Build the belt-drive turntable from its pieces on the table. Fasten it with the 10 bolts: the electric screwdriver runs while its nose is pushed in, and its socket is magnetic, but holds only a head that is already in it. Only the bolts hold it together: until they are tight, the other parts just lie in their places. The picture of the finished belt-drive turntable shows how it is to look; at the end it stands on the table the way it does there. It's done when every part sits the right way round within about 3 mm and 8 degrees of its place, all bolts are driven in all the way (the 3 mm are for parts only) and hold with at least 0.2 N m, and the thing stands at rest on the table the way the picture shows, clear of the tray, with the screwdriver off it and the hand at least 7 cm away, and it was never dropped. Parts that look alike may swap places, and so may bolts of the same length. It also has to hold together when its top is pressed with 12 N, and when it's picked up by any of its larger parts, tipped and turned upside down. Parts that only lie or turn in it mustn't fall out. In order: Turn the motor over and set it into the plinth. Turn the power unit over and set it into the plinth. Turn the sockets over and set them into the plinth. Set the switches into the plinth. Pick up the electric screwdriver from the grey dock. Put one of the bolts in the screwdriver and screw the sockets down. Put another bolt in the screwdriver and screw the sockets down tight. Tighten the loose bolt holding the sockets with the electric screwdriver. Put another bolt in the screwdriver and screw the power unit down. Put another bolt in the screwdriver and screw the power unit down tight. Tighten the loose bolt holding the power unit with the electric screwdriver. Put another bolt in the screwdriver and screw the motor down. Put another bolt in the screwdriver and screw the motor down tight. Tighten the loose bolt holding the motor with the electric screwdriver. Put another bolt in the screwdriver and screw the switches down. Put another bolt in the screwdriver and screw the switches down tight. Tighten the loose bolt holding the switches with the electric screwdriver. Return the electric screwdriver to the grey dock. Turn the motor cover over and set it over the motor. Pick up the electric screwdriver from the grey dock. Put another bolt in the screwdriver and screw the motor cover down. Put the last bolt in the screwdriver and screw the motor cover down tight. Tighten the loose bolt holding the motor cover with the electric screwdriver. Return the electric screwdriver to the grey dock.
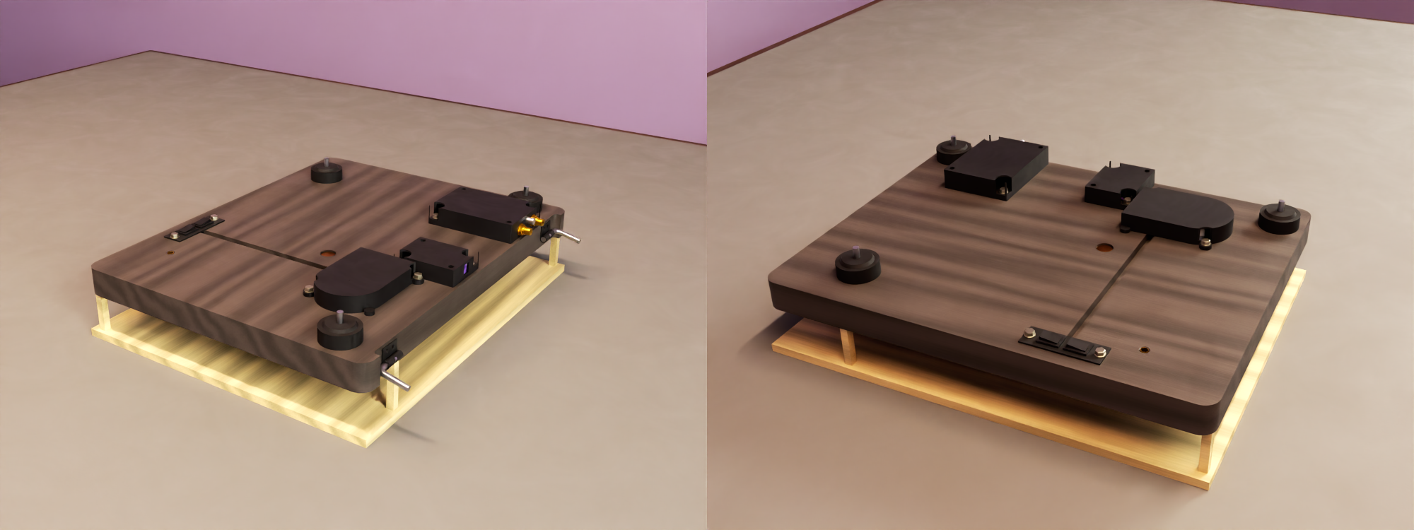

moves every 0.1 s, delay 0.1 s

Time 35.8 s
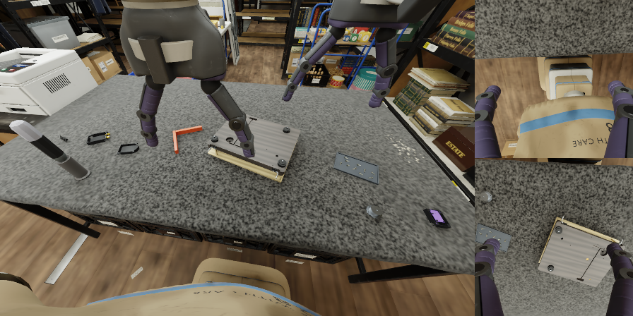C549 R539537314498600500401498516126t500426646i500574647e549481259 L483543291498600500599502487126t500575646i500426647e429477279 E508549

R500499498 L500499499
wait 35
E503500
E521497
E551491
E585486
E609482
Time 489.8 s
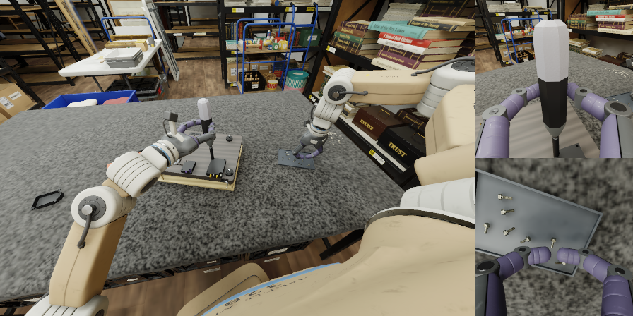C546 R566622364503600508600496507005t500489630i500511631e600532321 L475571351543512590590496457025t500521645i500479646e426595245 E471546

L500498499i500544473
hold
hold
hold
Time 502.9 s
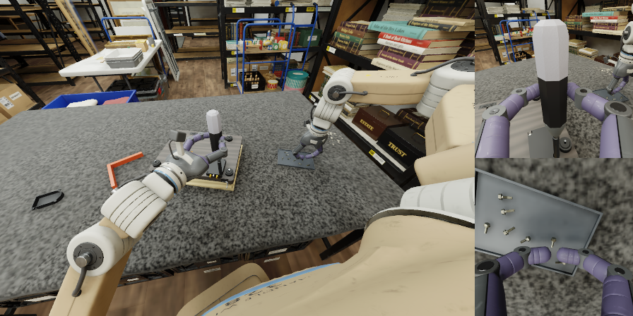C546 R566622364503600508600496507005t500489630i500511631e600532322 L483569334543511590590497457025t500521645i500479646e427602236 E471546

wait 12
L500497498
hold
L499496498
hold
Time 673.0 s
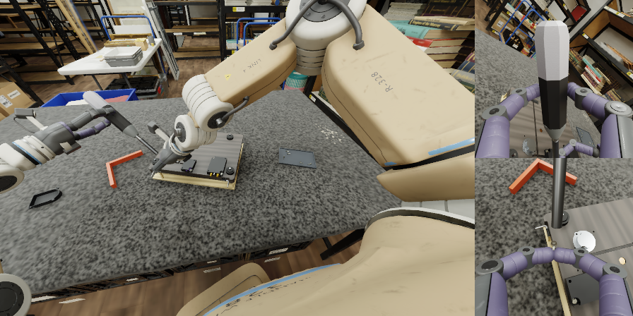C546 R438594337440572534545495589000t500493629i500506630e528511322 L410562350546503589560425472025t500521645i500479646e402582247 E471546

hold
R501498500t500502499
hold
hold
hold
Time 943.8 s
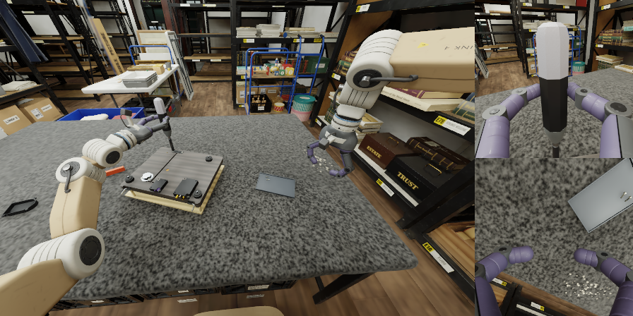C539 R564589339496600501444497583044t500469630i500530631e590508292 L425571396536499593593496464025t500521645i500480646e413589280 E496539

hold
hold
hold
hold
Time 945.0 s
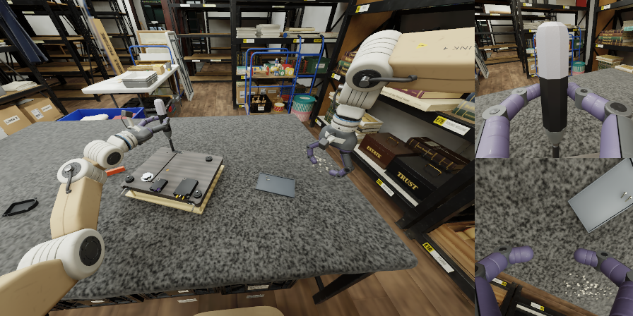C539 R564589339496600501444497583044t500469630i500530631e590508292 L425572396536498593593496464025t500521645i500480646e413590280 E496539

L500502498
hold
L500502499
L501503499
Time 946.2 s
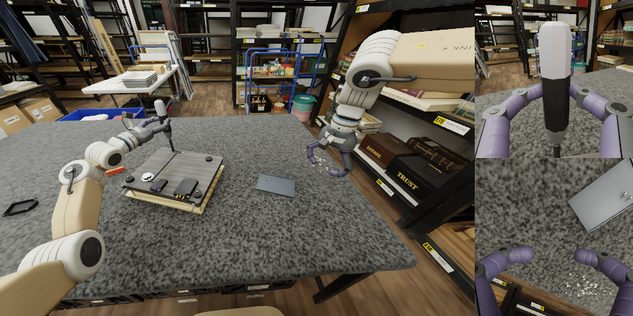C539 R564589339496600501444497583044t500469630i500530631e590508292 L425573396535498594594497465025t500523646i500481645e413590280 E496539

Li500542476
L500503499i500544474
hold
hold
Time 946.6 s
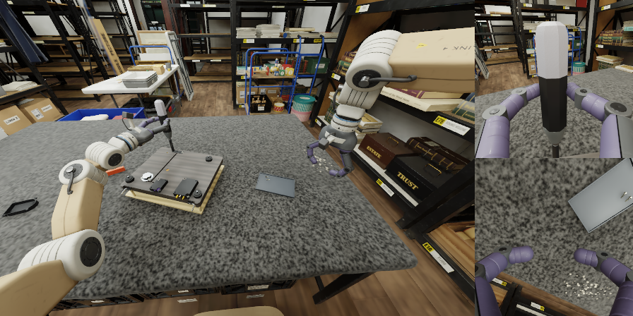C539 R564589339496600501444497583044t500469630i500530631e589508292 L425573396536498593593496464025t500521645i500479647e413590280 E496539

L500503498
hold
hold
hold
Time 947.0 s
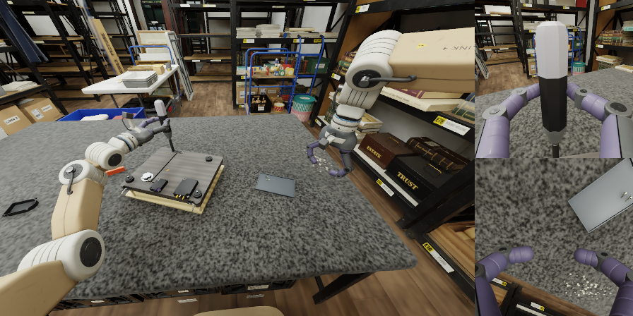C539 R564589339496600501444497583044t500469630i500530631e589508292 L425573396536498593593497464025t500521645i500479647e413590280 E496539

hold
hold
hold
Le504499502
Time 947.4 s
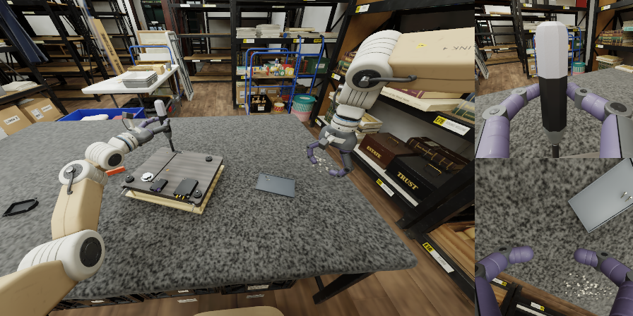C539 R564589339496600501444497583044t500469630i500530631e589508292 L425573396536498593593496464025t500521645i500479647e413590280 E496539

hold
L501501499
L500497499
L500493499i500544473
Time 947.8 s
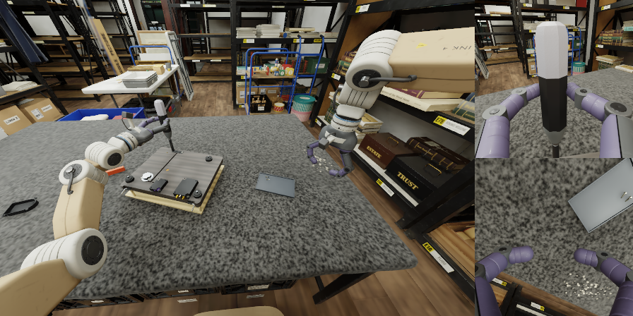C539 R564589339496600501444497583044t500469630i500530631e589508292 L425572396536498593593496464025t500521645i500479647e414590280 E496539

L500489499
L500485498
L500479498
L501482498
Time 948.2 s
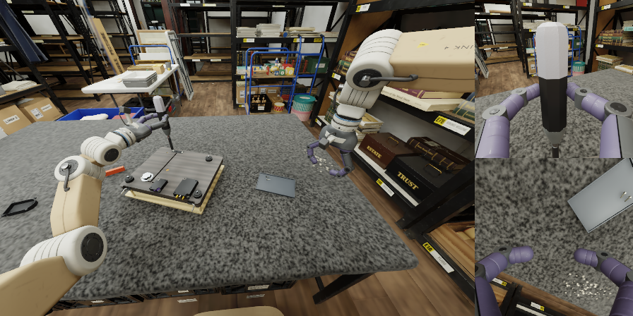C539 R565588339496600501444497583044t500469630i500530631e590508292 L425568396536499593593496464025t500521645i500479647e414589280 E496539

L501485498
L501491498
hold
hold
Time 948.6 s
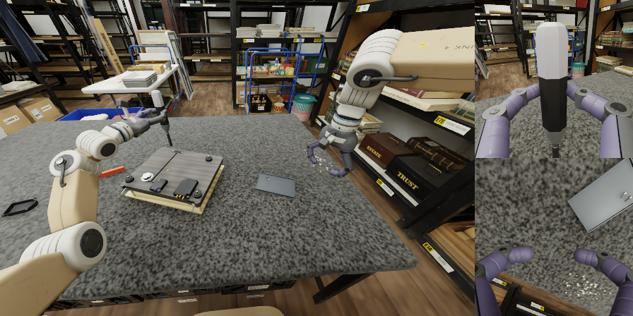C539 R564588339496600501444497583044t500469630i500530631e590508292 L426564396536499593593496464025t500521645i500479647e414587282 E496539

hold
hold
Lt500471486
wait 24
Li500545473
hold
hold
hold
hold
hold
hold
hold
hold
hold
hold
hold
Li500545472
hold
L500493499
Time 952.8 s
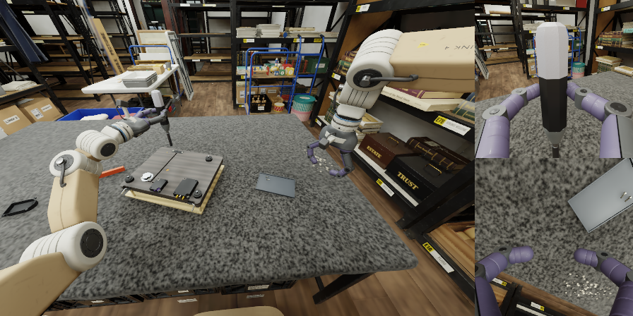C539 R564588339496600501444497583044t500469630i500530631e590508292 L426564396536499593593496464025t500521645i500479647e414587282 E496539

L500479499
L499472499
L499481498
hold
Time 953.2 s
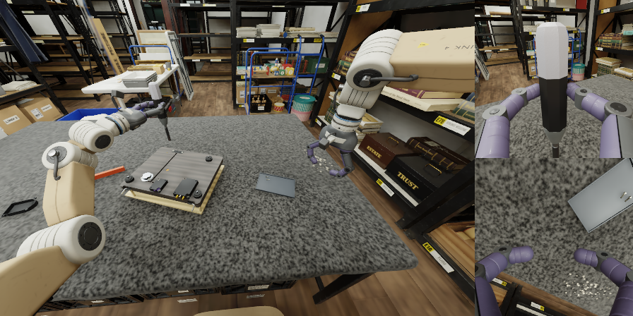C539 R564588339496600501444497583044t500469630i500530631e590508292 L425556396536498593593496464025t500521645i500479647e413584284 E496539

hold
hold
hold
hold
B500503500
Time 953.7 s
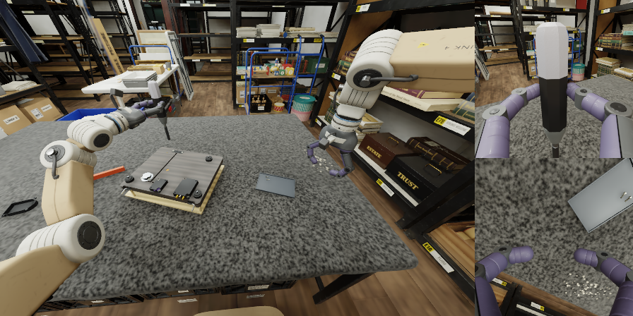C539 R564588339496600501444497583044t500469630i500530631e590508292 L425556396536499593593496464025t500521645i500479647e413584284 E496539

B500511500
B500521500
B500531500
B500540500
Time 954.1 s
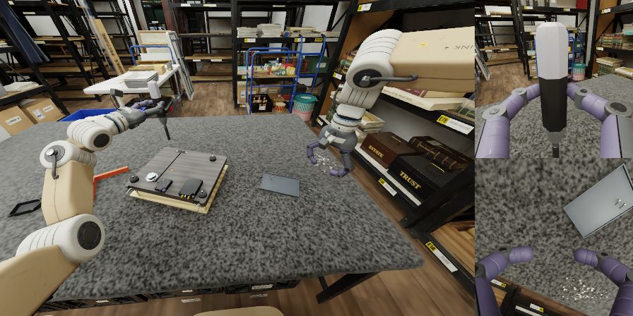C539 R564589339496600501444497583044t500469630i500530631e591508292 L425556396536499593593496464025t500521645i500479647e414584284 E496539

B500548500
B500555499
B500561499
B500564500
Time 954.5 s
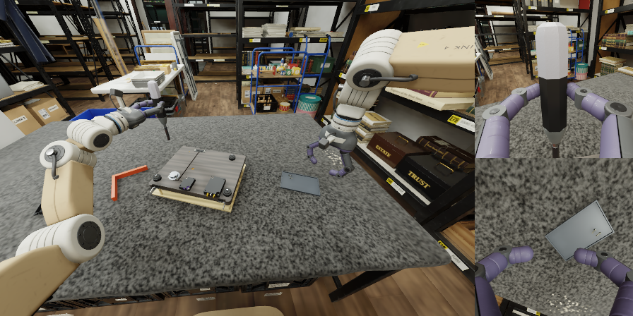C539 R564589339496600501444497583044t500469630i500530631e593508292 L425556396536499593593496464025t500521645i500479647e416584284 E496539

B500567500
B500567500
B500566500
B501563500
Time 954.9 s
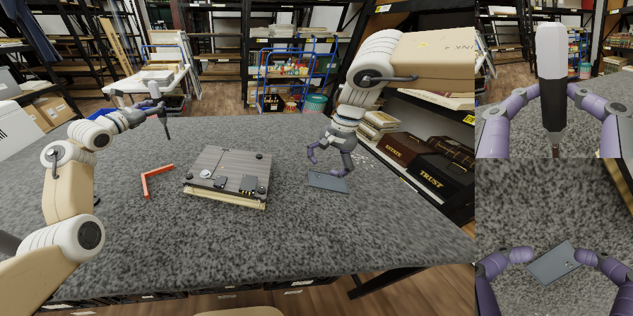C539 R564589339496600501444497583044t500469630i500530631e594508292 L425556396536499593593496464025t500521645i500479647e417584284 E496539

B501558500
B500553500
B500547500
L501497498 B500537500
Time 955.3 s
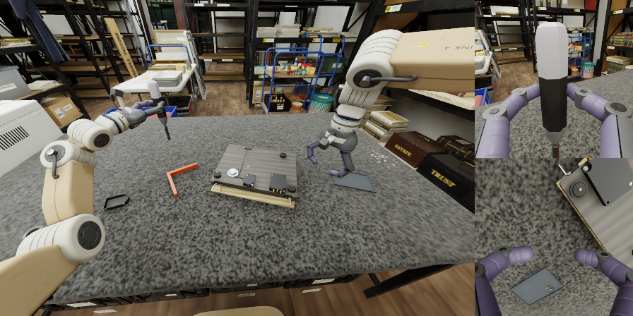C539 R565588339497600501444497583044t500469630i500530631e593508292 L425556396536498593593496464025t500521645i500479647e416584284 E496539

B500529500
B500518500
B500509500
hold
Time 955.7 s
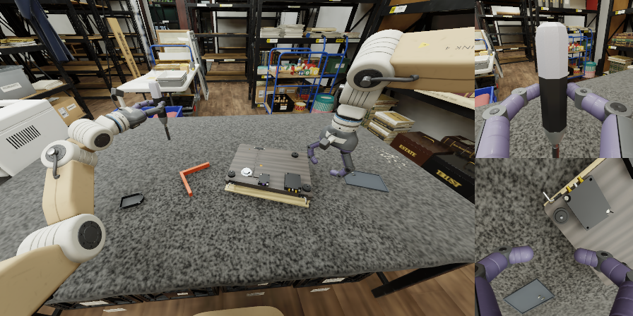C539 R565588339496600501444497583044t500469630i500530631e591508292 L426556396536499593593496464025t500521645i500479647e414583284 E496539

hold
hold
hold
hold
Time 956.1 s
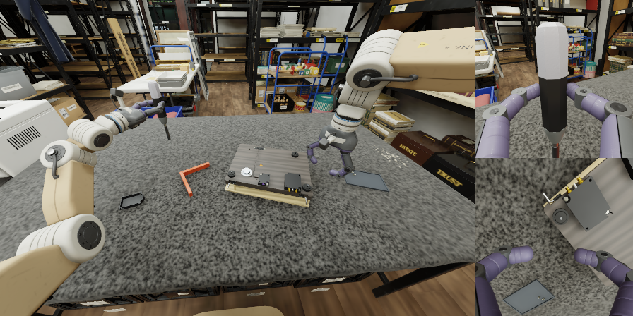C539 R564589339496600501444497583044t500469630i500530631e590508292 L425556396536499593593496464025t500521645i500479647e413583284 E496539

hold
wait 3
Lt500471487
hold
hold
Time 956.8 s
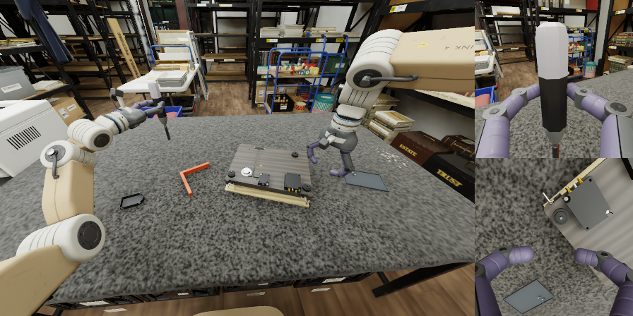C539 R564588339496600501444497583044t500469630i500530631e590508292 L425556396536499593593496464025t500521645i500479647e413584284 E496539

hold
Lt500471486
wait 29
E506500
E526500
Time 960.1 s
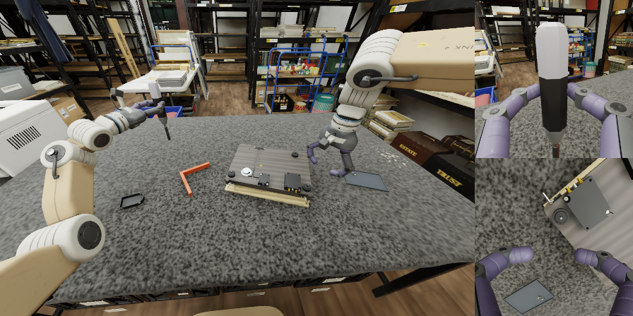C539 R564588339496600501444497583044t500469630i500530631e590508292 L425556396536499593593496464025t500521645i500479646e413583284 E496539

E556499
E590499
E618499
E637499
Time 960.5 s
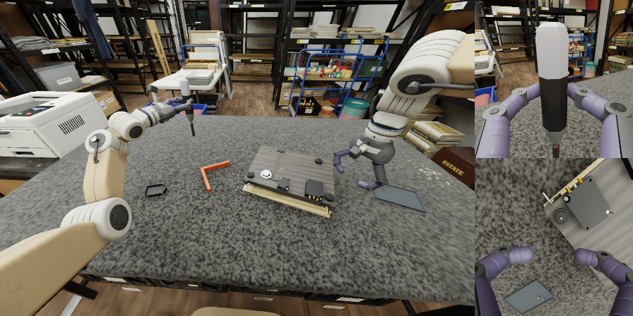C539 R585589323497600502461497592044t500469630i500530631e600508272 L459556407553499585585496447025t500521645i500479646e425584299 E507539

E642498
E637498
E618499
E588499
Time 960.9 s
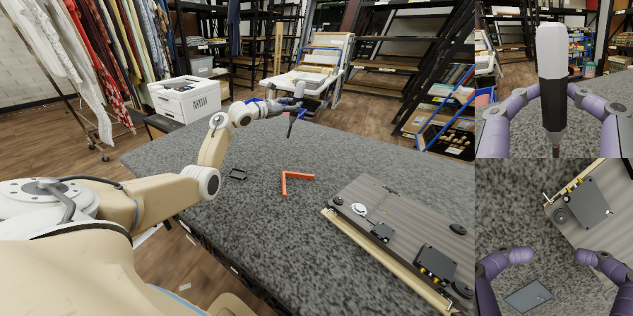C539 R622589256498600504521497598044t500469630i500530631e606508205 L567557396592499539539496408025t500521645i500479646e478584327 E542539

E552500
hold
hold
hold
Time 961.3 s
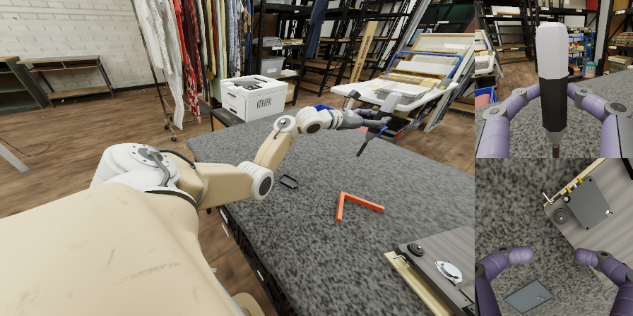C539 R625589217499600504549497587044t500469630i500530631e594508173 L613557367599499510510496401025t500521645i500479646e508584328 E559538

hold
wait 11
L495498500
L488498502499499499500
L479497506498498497500
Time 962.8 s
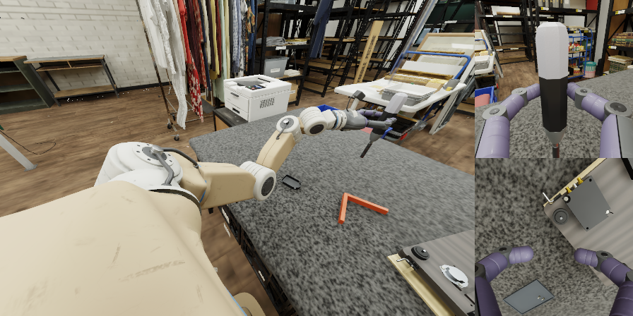C539 R624589216499600504550497587044t500469630i500530631e593508172 L614557366600499509509496400025t500521645i500479646e508584328 E560538

L470497509498497496500
L463497512498496495500
L458497513497495494500
L453497514496495493500
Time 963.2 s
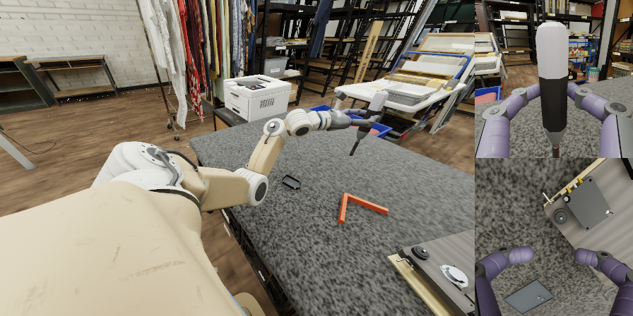C539 R624589216499600504550497587044t500469630i500530631e593508172 L602556370599494514513492401025t500521645i500479646e503590327 E560538

L453497515496495493500
L453497514497495494500
L455497511498497495500
L455497508499498495500i500545471
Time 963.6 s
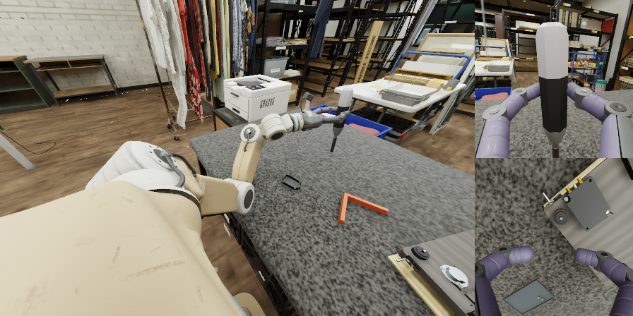C539 R625589216499600504550497587044t500469630i500530631e593508172 L582556377596486522520485403025t500521645i500479646e494598325 E560538

L455496505500500496500
L457496502501501498500
L457496500502502498500i500544472
L458496498503503498500e464504510
